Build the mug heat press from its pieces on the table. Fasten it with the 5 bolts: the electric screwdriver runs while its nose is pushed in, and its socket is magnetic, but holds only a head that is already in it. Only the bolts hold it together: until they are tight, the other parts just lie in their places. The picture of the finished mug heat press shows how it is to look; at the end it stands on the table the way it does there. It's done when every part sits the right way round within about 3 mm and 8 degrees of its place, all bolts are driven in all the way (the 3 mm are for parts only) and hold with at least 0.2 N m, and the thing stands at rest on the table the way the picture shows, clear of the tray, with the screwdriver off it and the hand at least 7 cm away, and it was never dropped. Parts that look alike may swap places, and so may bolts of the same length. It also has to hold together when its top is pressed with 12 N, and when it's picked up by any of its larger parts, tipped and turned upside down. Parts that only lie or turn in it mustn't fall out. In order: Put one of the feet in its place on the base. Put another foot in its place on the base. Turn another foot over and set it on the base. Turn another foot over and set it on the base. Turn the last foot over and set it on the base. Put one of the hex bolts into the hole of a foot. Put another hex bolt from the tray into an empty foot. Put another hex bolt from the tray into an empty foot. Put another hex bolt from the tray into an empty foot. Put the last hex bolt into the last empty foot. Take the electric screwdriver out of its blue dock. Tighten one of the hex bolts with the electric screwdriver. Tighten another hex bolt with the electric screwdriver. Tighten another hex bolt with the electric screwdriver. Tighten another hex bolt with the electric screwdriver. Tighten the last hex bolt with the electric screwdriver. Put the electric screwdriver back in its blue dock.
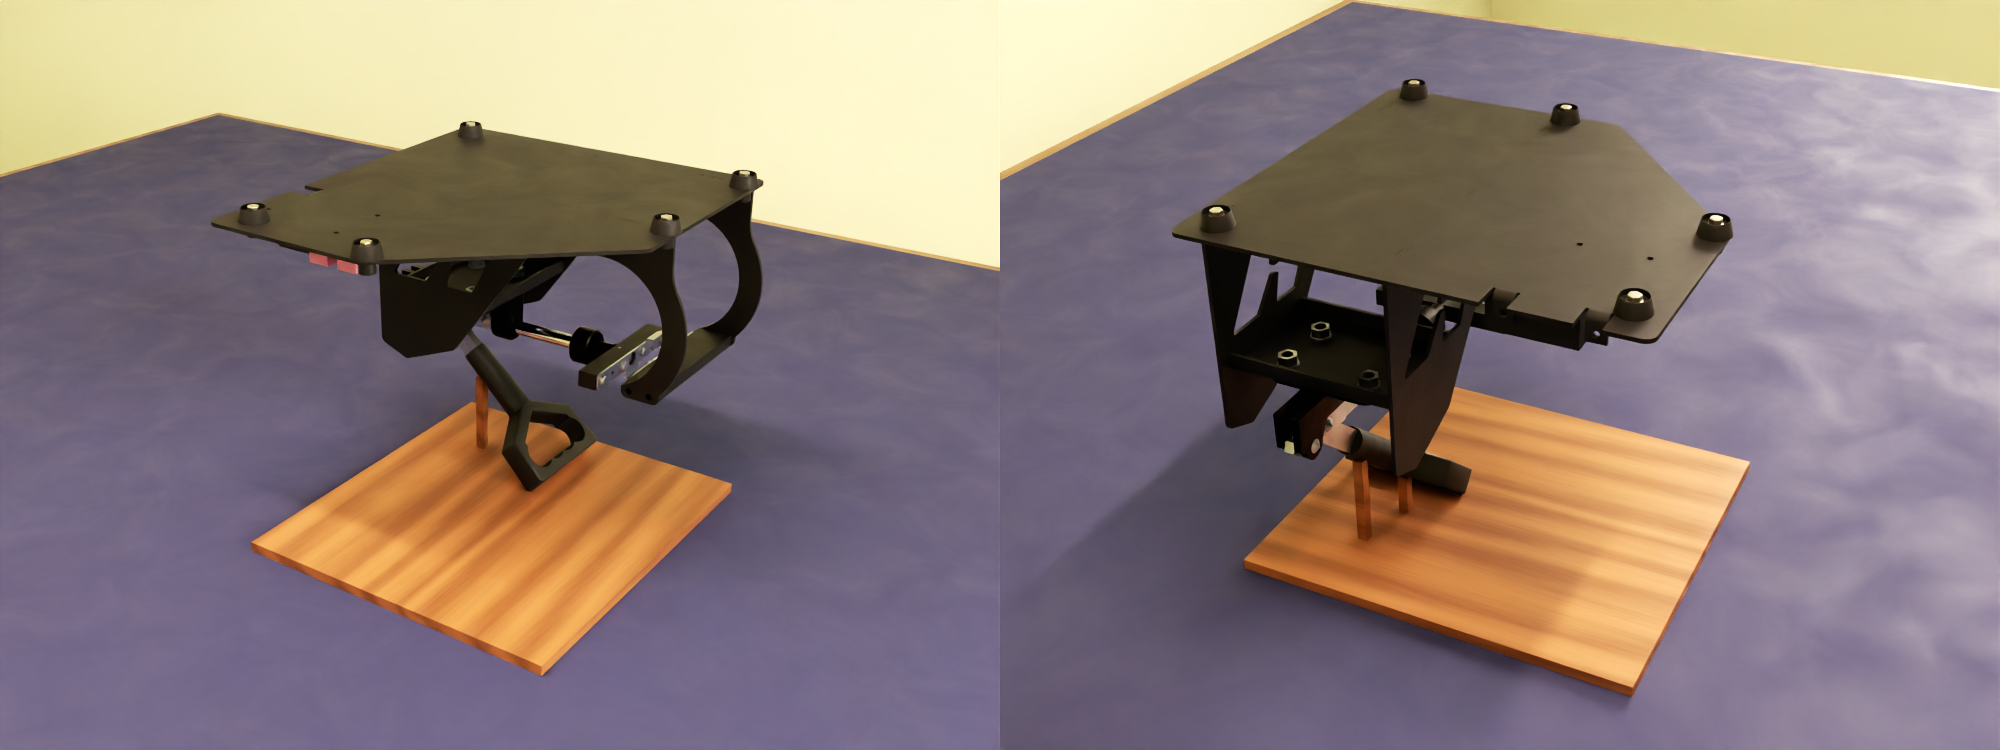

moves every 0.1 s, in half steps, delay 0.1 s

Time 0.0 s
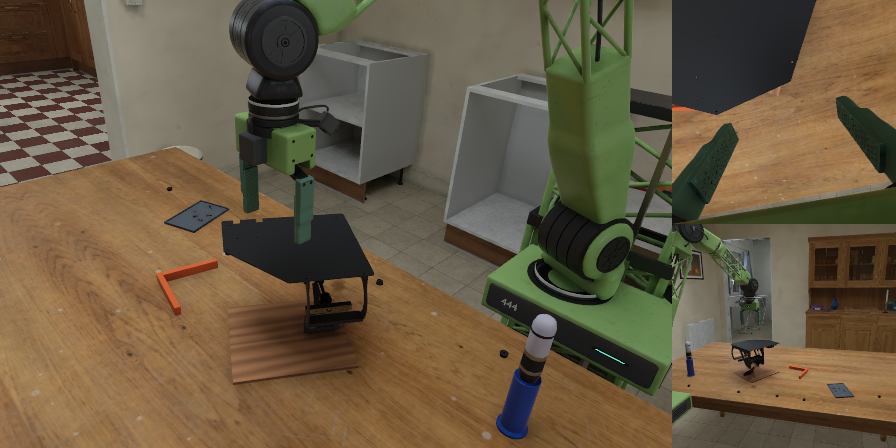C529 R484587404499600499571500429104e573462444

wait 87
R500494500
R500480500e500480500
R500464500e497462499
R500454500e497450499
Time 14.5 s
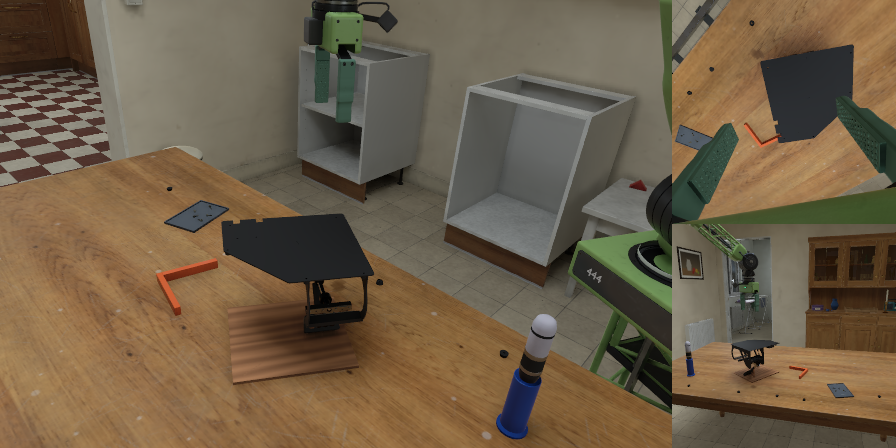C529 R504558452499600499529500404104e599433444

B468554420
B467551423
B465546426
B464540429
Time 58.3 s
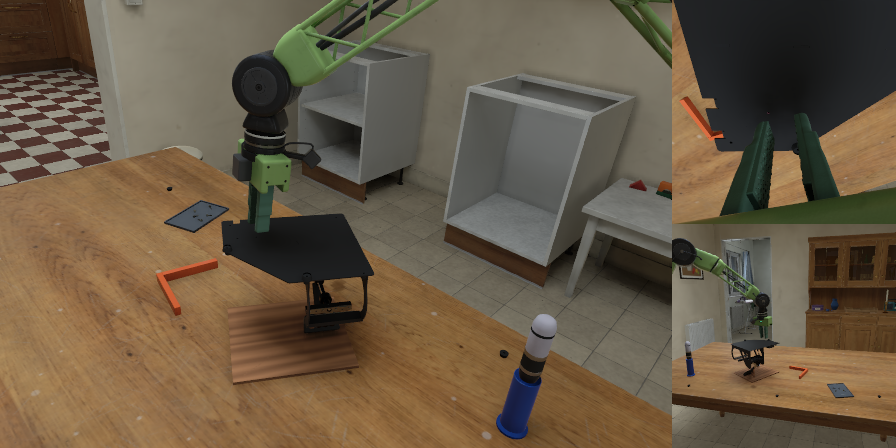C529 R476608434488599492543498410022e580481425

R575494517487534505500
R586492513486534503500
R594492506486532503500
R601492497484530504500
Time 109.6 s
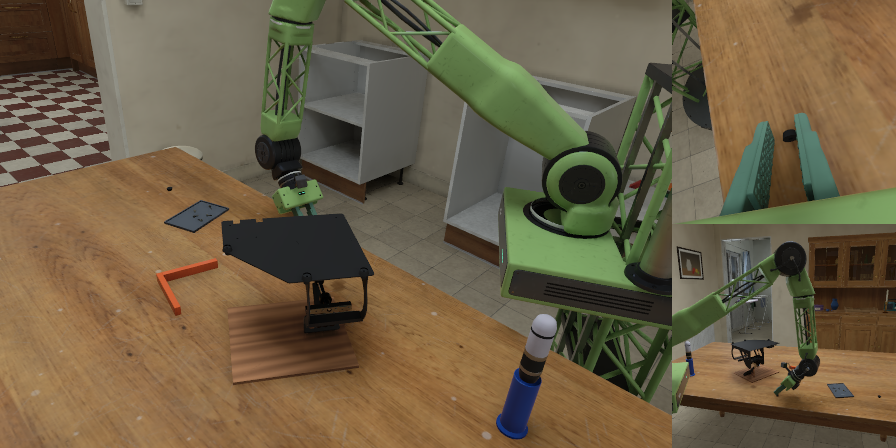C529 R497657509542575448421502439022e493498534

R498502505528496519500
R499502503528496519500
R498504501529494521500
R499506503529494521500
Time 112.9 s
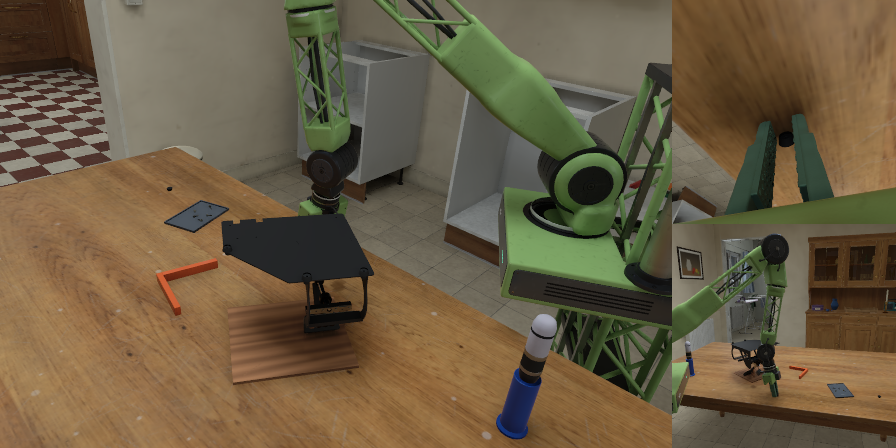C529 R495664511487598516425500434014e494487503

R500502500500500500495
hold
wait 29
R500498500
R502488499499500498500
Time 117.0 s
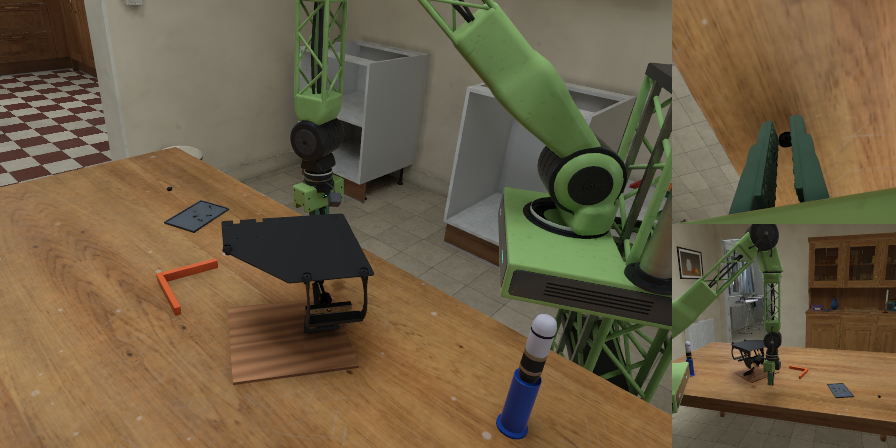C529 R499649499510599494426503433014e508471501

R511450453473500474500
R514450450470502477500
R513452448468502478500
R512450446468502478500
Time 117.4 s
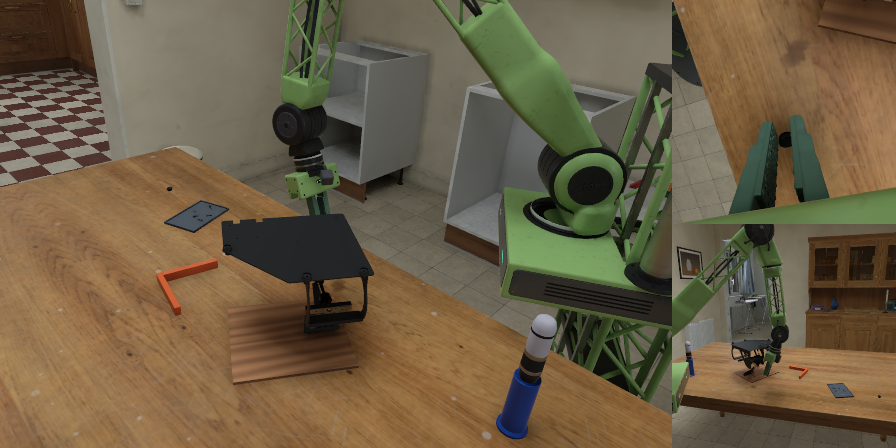C529 R502638488528593474427503432014e512467501

R512452446469502479500
R513452448469504479500
R511454453469504479500
R509458461469502479500
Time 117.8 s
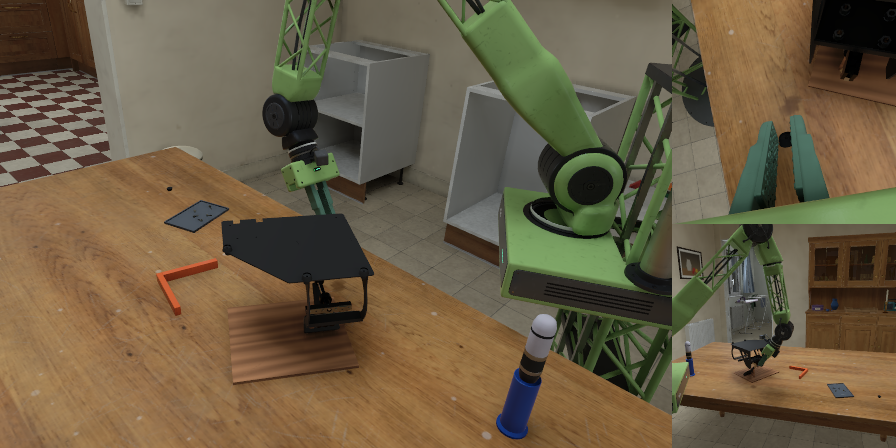C529 R505627477540579454425499433014e512467502

R507460468467502480500
R503460480466502483500
R502462489467504485500
R501464491466504483500
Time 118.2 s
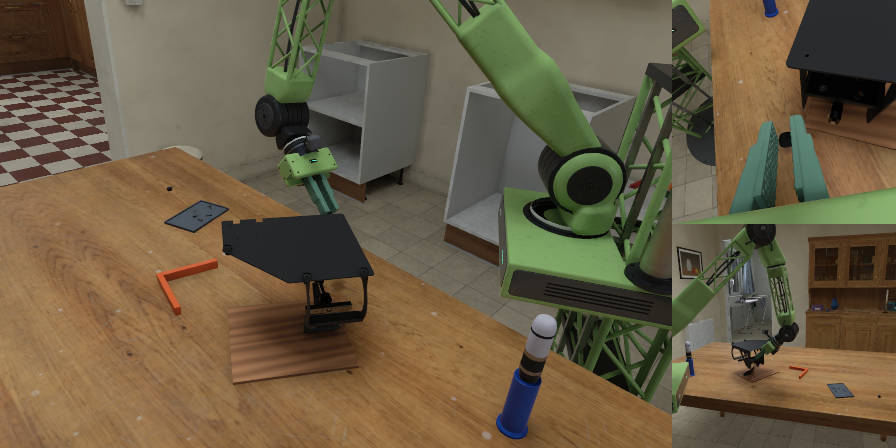C529 R506618471548561437424493435014e509471506

R500466489466504483500
R502466482469504479500
R507468472472504476500
R507472461473502474500
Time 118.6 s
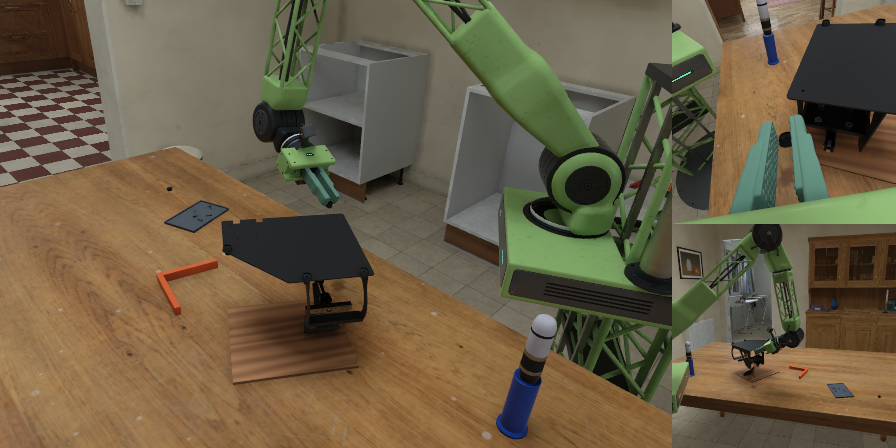C529 R506610468552541425421489439014e505475510

R509476456475502473500
R509484454479500472500
R508492457482500475500
R505502466487500481500
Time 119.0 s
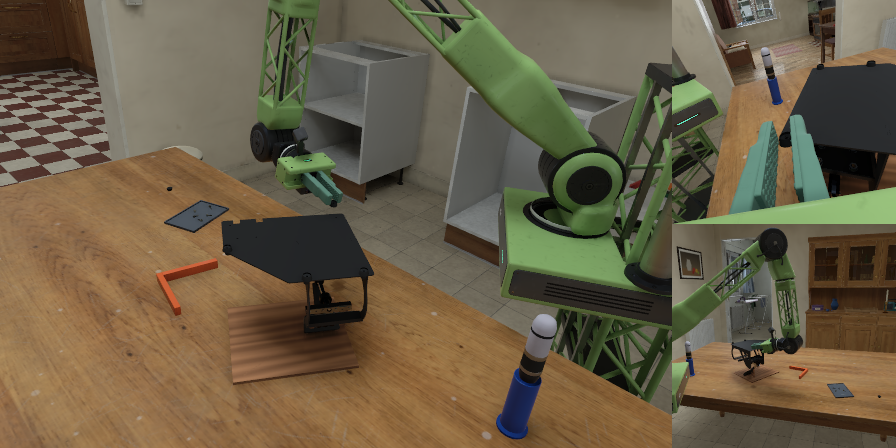C529 R508605458558513419419495441014e495486505

R505508479491500488500
R502510489495500493500
R500510496499500496500
hold
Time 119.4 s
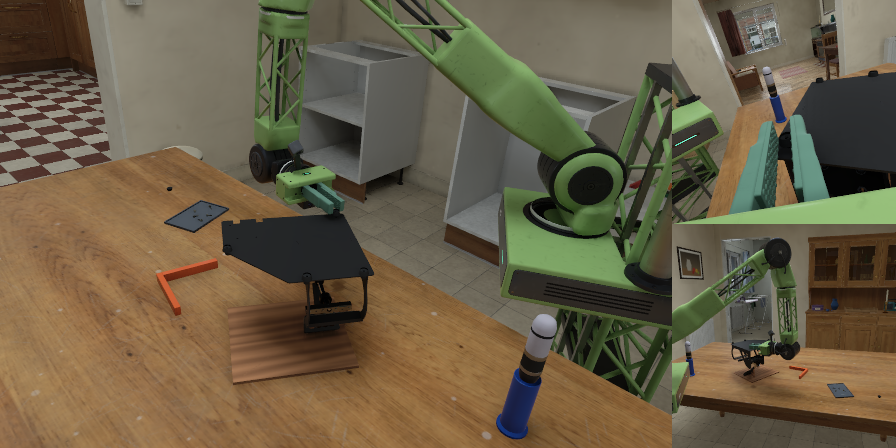C529 R508606454558504419419499442014e490492503

hold
hold
hold
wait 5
R502502499
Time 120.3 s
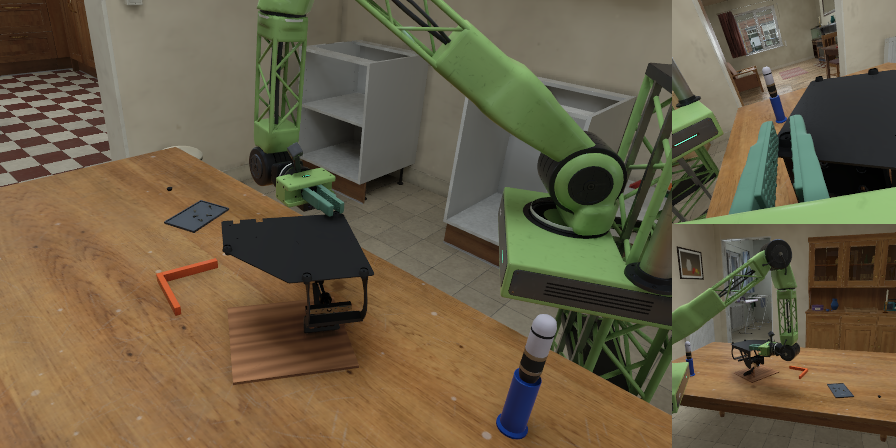C529 R508607454558504419419499442014e490492503

R502504499
R502504499
R500504500500500500515
R500502500500500500508
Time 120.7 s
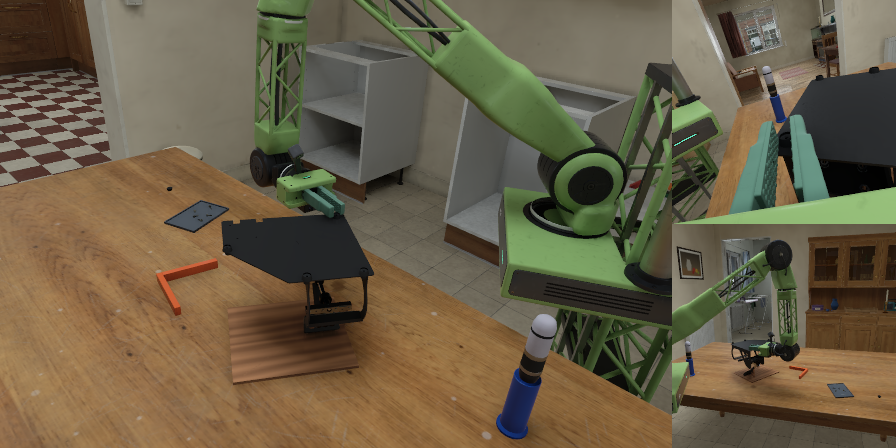C529 R509608454558504419419499442020e490492503

hold
hold
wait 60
R500492500
R499482503
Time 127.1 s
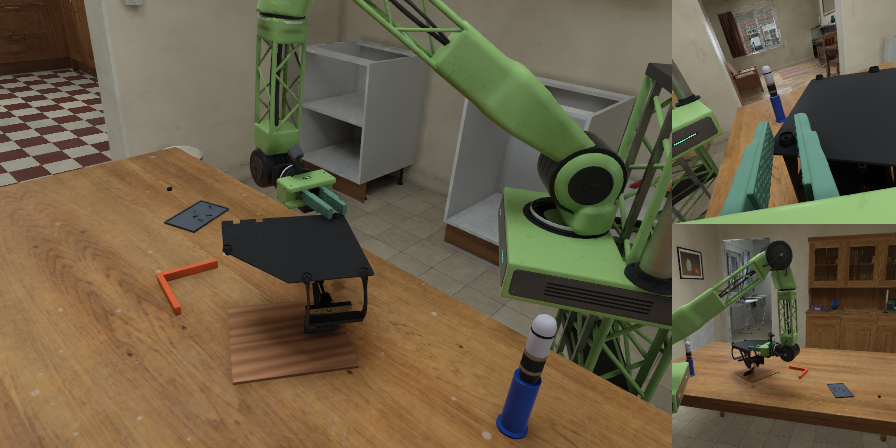C529 R509607454558504419419499442022e490492503

R490480514499496509500
R476486532498490518500
R463498545496484525500
R458510554496482529500
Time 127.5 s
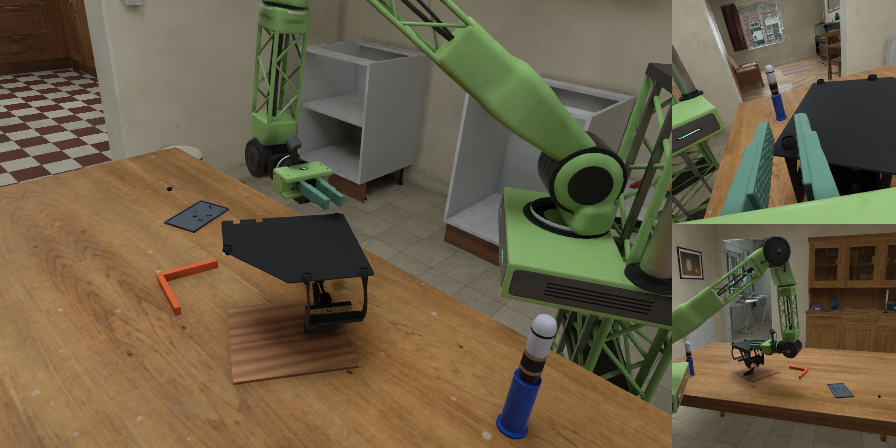C529 R505604459562509422422491438022e493488505

R455518557497482531500
R454520560498480530500
R450524561498480529500
R447526564498480529500
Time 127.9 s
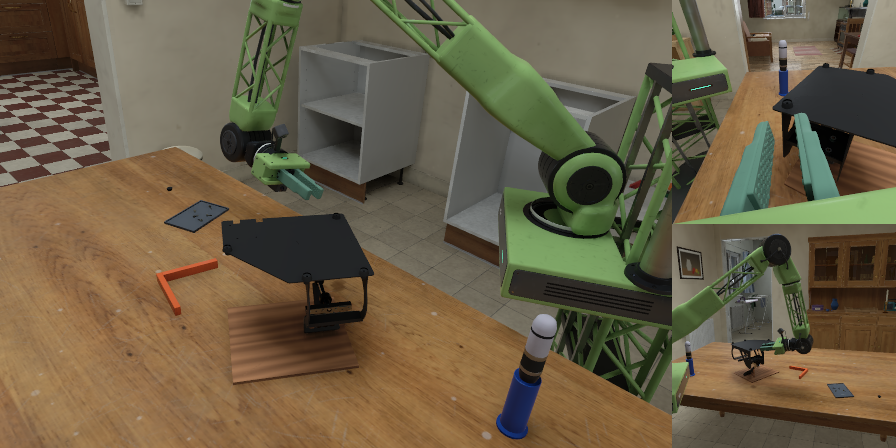C529 R495608471569522431436473428022e493489509

R446530567498478530500
R446532567498478530500
R441534566498480530500
R438534570498480530500
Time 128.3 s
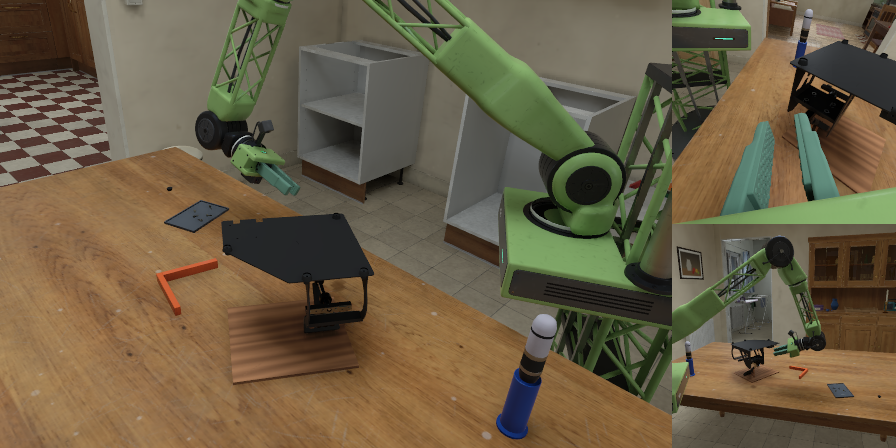C529 R483614486572537441456459420022e492492513

R436532568498480530500
R436532568498480530500
R436532568497480533500
R434534569497480533500
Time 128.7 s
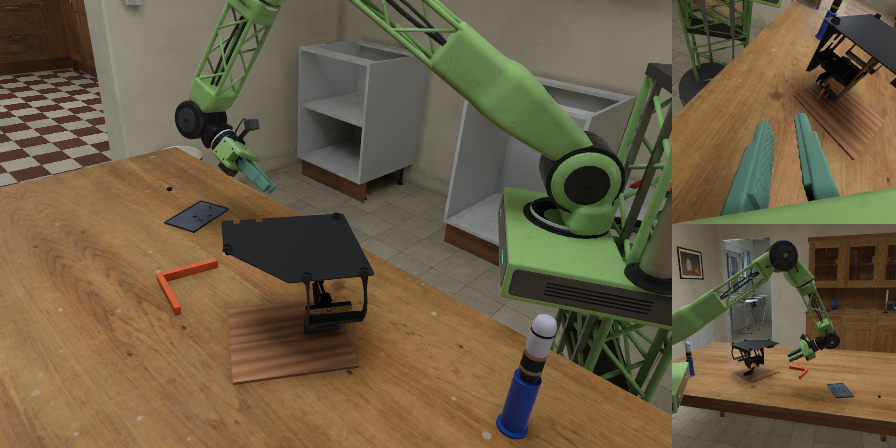C529 R469621501570552451479450416022e490496518

R433534567498480530500
R435532566498480530500
R435532566498478530500
R436532568498478530500
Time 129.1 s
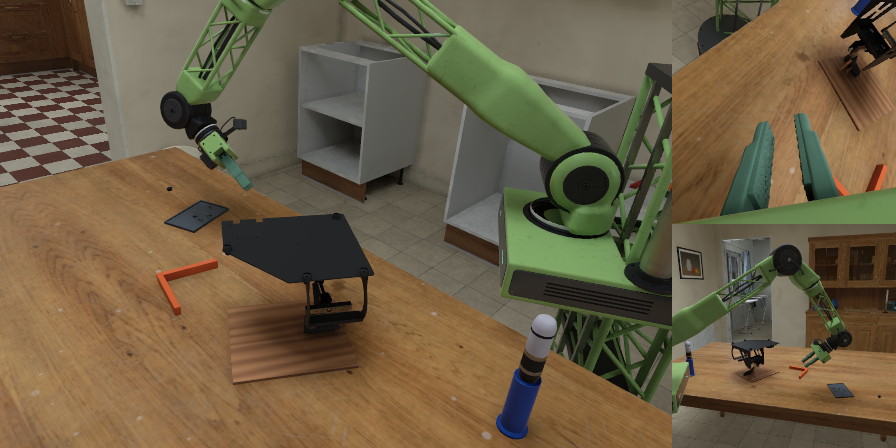C529 R455628516563567460504446416022e488501522

R435534566500478530500
R433530567500478530500
R430532566500478530500
R429534569500478530500
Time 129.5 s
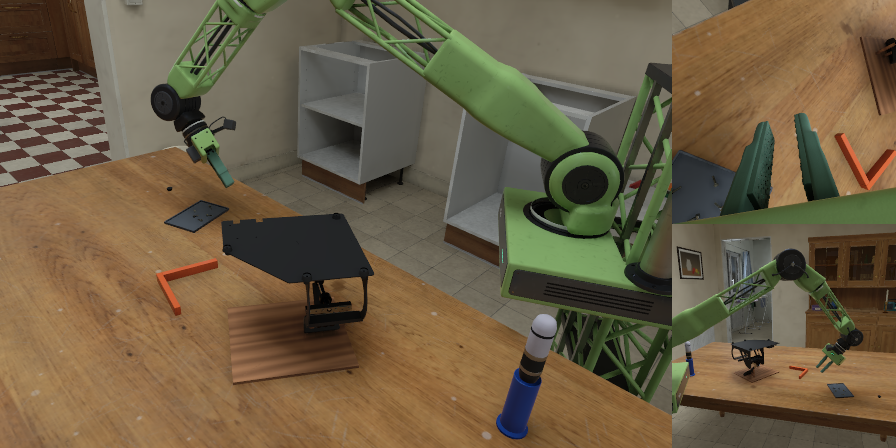C529 R440635531553579469529449419022e486506527

R430532570501478532500
R427534569501478532500
R427534569501478532500
R427534569498478530500
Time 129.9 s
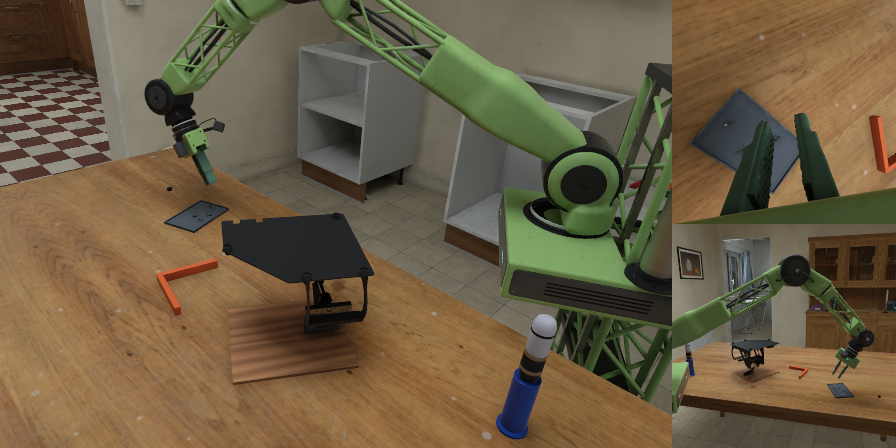C529 R425642546538589476553458426022e484513534

R429530567498478530500
R430530564499478532500
R432528563499480532500
R432528563498480530500
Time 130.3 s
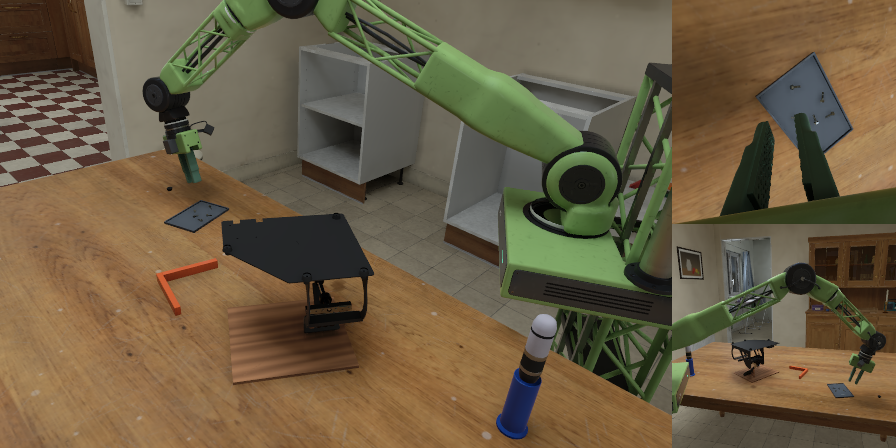C529 R409648561521596480572471437022e482520541

R432528559500478530500
R436526558500478530500
R441526554502478529500
R447528547503482525500
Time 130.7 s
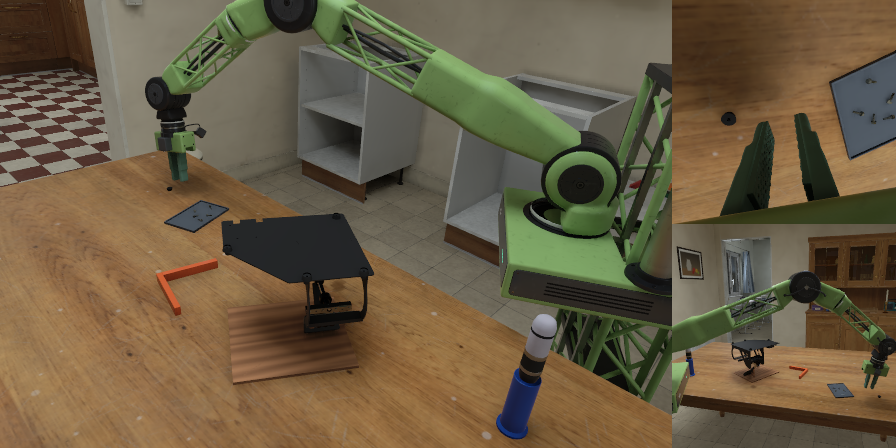C529 R396653573505598481585486449022e481527546

R459526534502486518500
R474526522502492512500
R487522511501496508500
R493516505
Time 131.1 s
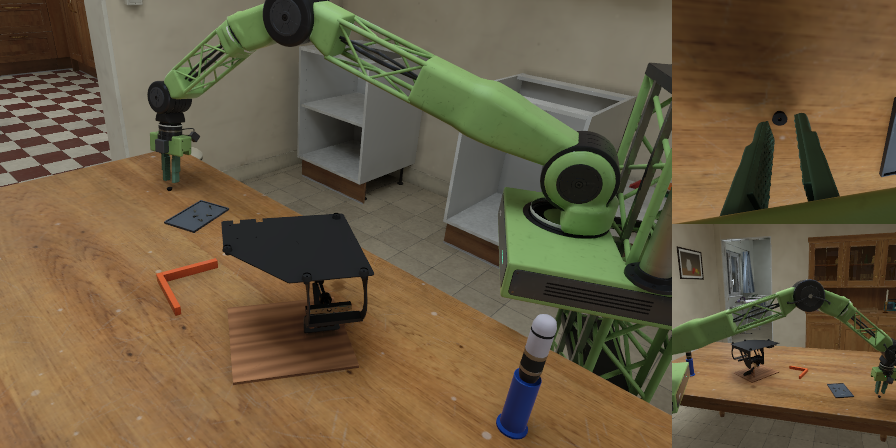C529 R387659581493598483591499458022e480535551

R496508501
R499504498
hold
R500500500
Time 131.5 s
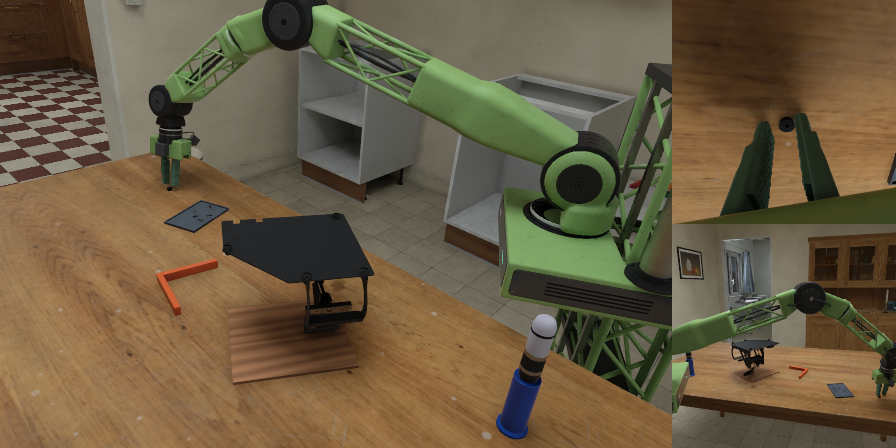C529 R387661581492598483591500459022e480536551

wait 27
R500502500
R502508499
R502512499
R502514499
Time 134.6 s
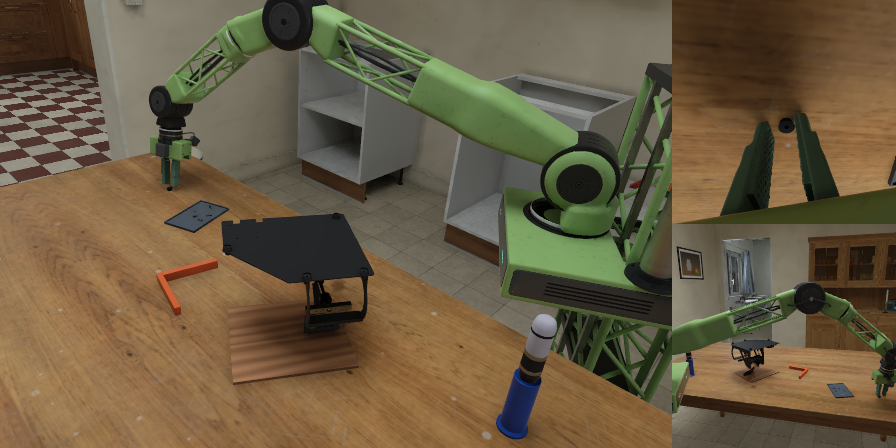C529 R387662581492598483591500459022e480537551

R500514500
R500510500
hold
R500500500500500500490
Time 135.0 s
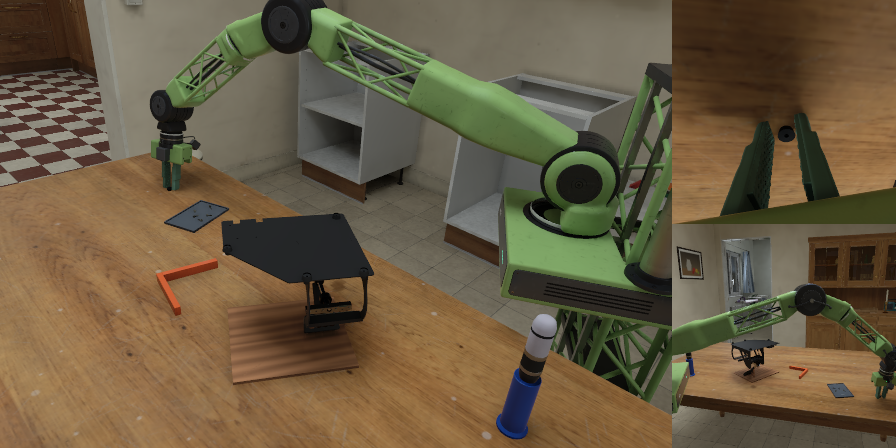C529 R387664581492598483591500459022e479538552

R500500500
hold
R500500500500500500494
hold
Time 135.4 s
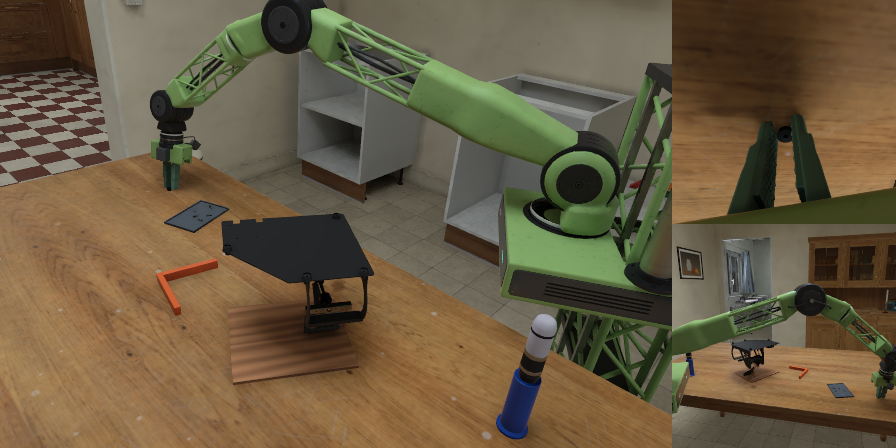C529 R387664581492598483591500459015e479538552

hold
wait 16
R500496500502500499500
R500494500505500496500
R502492499512498491500
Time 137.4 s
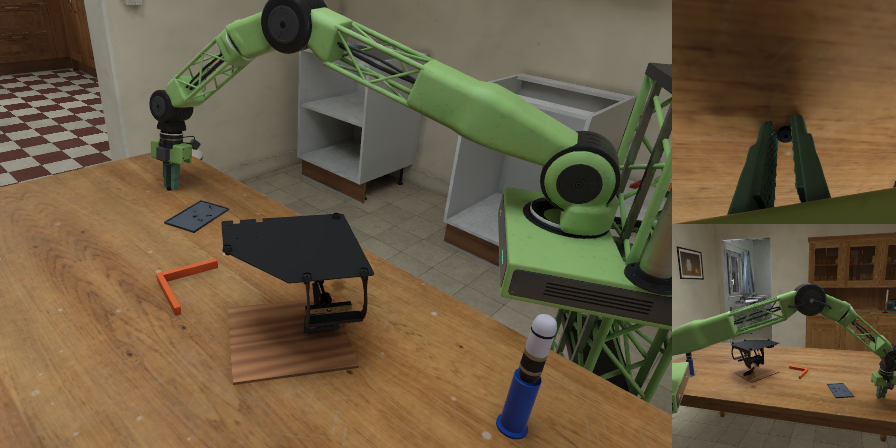C529 R387664581493599484591500459015e479538551

R503496501519496487500
R501496504524496485500
R502498506528498483500
R503498503530498483500
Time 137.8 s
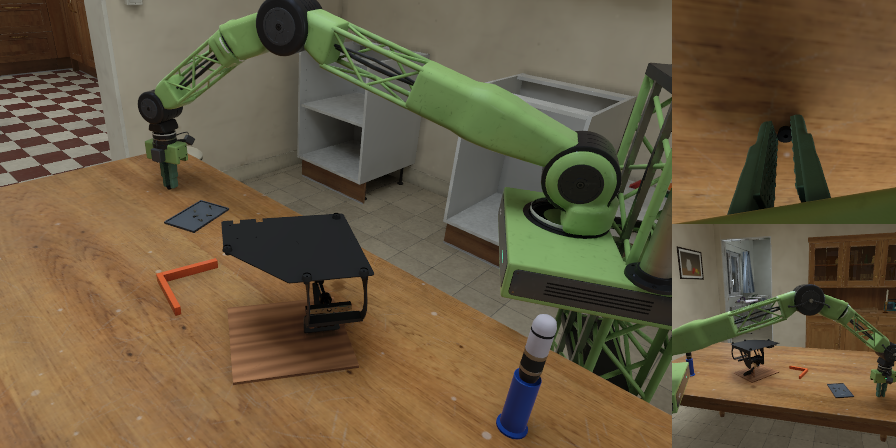C529 R387663582504600500592496461015e476539544

R502496506532498482500
R501494504531498480500
R503492503531498480500
R501492502532498482500
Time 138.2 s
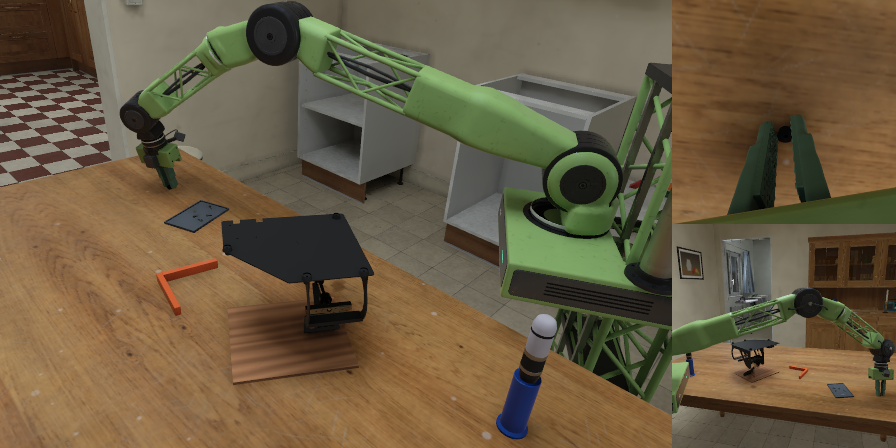C529 R388662583518596522592492461015e471543536

R501494502532498482500
R501496502532498482500
R501494502532498484500
R501494504532498484500
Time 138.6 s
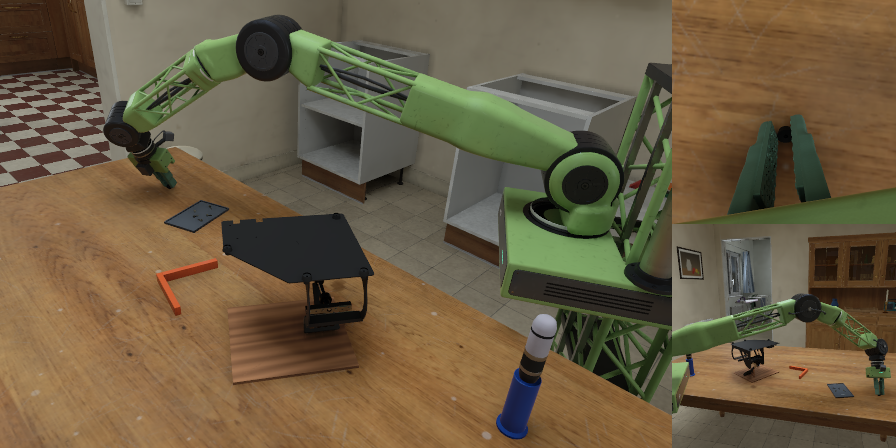C529 R389660583529585544591490460015e467550528

R501494502533498486500
R501494502536498487500
R501494502536498489500
R498494501536498493500
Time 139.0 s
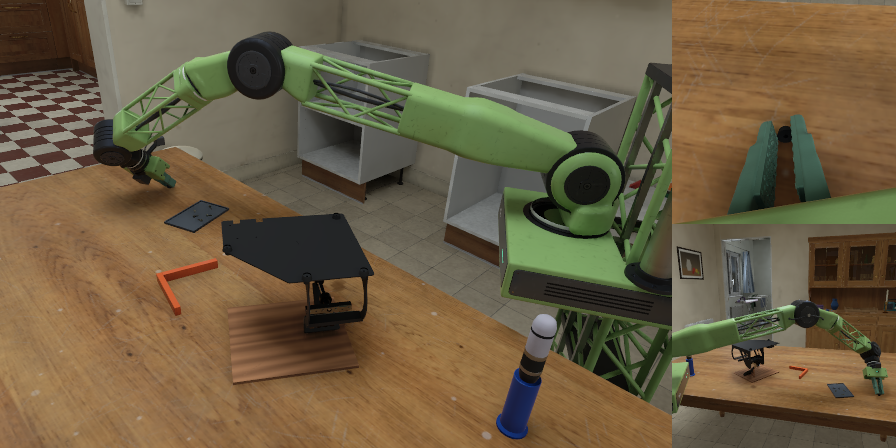C529 R389659584535571561591491459015e464556523

R498492501535498496500
R496496500532498495500
R496498500526498497500
R498504501519500499500
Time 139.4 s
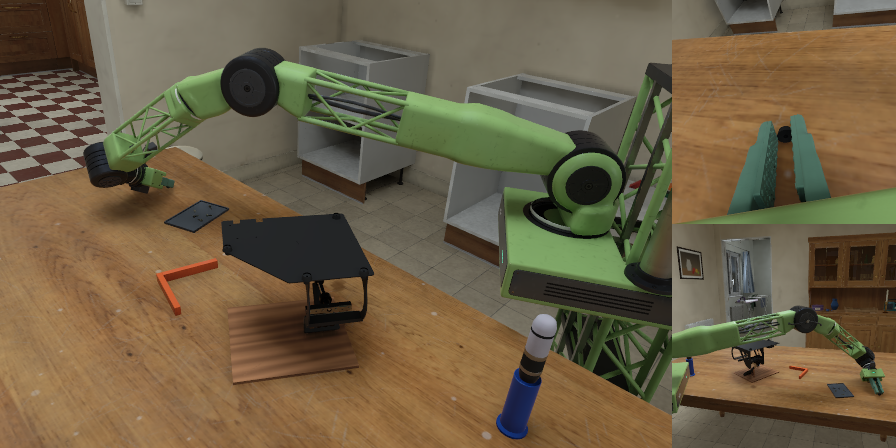C529 R388658584536551578591498459015e461566516

R501506502511500500500
R500510500
R500504500502500499515
R500502500500500500507
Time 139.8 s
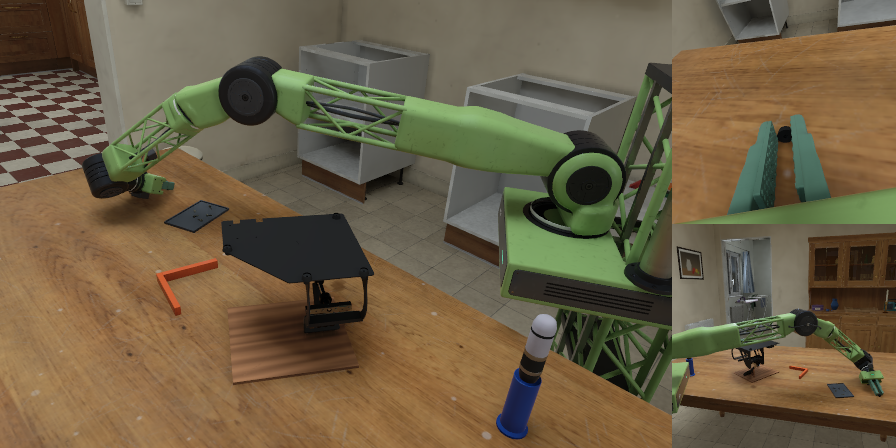C529 R388659584536547581591500459015e460568515

hold
hold
hold
hold
hold
